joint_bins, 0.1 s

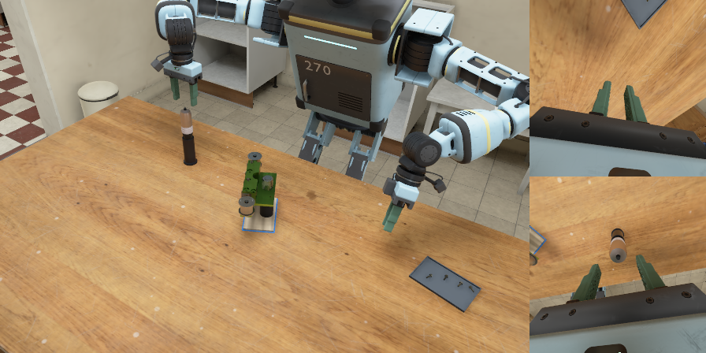R joints 132 66 -104 114 -83 89 -133, 443 -338 240, 1 -1 -100, 1 -100 1, 59. L joints 106 73 -99 117 -116 58 160, 489 357 112, 38 -7 -92, 88 33 34, 23. Torso joints 431. Base. Camera 1325 487 861, -68 -41 -61, -53 85 3

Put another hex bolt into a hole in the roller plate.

128 128 128 128 128 128 128 137 125 130 130 115 142 129 127 54 128 128 128 128
